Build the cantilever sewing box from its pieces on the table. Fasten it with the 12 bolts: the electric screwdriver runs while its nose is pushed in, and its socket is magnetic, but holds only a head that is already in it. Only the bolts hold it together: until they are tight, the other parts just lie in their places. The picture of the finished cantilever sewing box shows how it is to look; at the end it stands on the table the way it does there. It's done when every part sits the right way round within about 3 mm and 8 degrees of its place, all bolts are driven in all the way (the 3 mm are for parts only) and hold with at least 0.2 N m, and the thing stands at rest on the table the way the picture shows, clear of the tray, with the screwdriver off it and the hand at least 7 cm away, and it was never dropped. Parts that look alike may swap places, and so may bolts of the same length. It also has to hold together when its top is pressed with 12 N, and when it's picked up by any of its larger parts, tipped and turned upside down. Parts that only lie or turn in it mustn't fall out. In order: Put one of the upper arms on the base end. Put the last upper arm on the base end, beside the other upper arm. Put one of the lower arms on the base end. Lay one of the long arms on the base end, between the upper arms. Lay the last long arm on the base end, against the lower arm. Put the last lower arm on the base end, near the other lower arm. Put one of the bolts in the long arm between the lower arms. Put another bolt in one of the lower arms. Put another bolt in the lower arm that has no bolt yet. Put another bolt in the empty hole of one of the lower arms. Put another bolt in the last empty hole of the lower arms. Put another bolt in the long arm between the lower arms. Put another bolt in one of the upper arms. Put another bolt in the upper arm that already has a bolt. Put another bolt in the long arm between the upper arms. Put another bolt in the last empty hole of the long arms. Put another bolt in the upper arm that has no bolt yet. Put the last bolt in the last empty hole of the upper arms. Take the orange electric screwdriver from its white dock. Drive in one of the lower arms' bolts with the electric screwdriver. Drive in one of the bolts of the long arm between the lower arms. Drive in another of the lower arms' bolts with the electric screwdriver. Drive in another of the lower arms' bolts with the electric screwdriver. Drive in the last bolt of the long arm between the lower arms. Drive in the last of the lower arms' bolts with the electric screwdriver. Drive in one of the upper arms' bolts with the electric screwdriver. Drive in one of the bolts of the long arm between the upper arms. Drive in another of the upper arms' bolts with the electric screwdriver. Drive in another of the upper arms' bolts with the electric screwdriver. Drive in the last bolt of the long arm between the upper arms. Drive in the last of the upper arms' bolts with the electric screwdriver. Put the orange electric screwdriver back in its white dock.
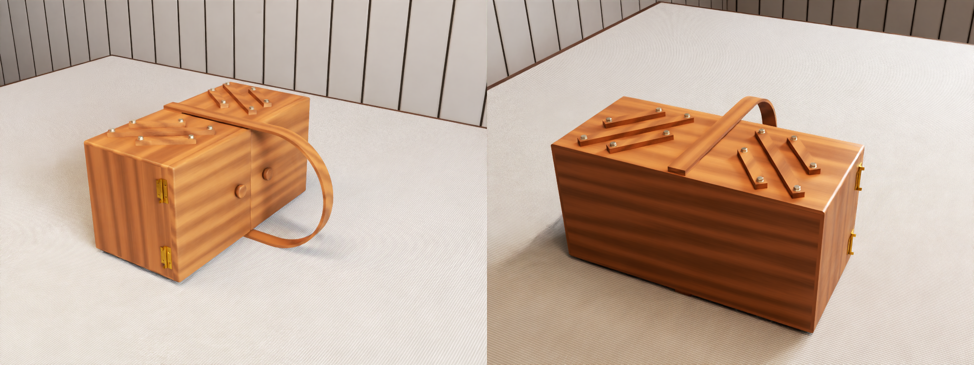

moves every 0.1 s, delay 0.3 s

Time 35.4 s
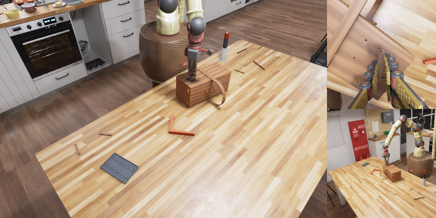C542 R537661499499600501465501406011e520510561

R499498502
R499497502
R498496502
R499495502
R500495501
hold
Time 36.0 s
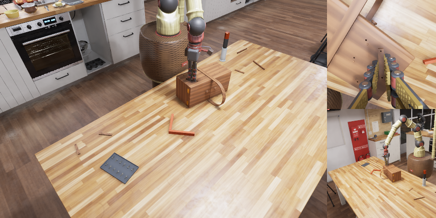C542 R537661499499600501465501406011e519510561

hold
hold
hold
hold
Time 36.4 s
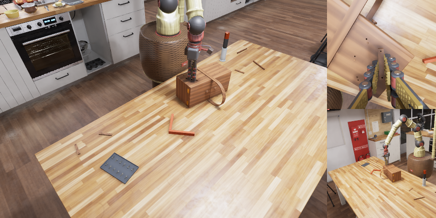C542 R537660499499600501465501406011e519510562

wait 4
R500499502
R500501502
R500502502
R500502501
R500501501
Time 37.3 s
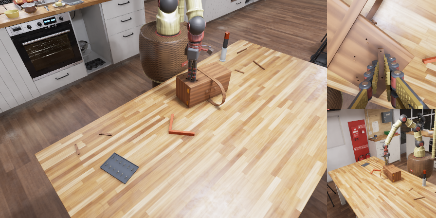C542 R537660499499600501465501406011e519510562

R500502501
hold
R500501502
R500498502
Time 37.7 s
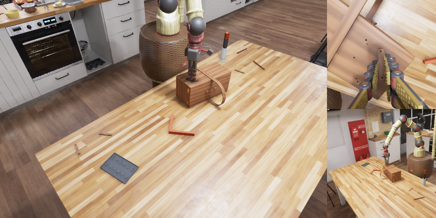C542 R537661499499600501465501406011e519510561

hold
hold
hold
hold
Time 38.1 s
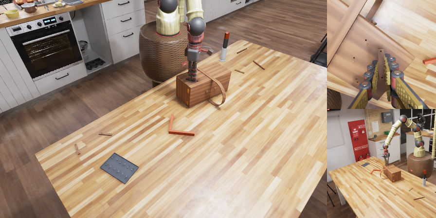C542 R537661499499600501465501406011e520510561

hold
R500498502500500500514
R500498502500500500507
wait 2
R500499501
hold
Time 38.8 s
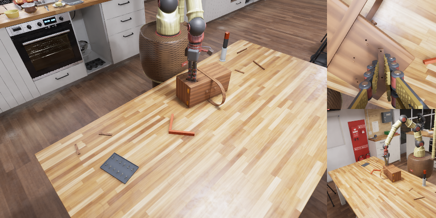C542 R537661499499600501465501406012e520510561

hold
hold
hold
hold
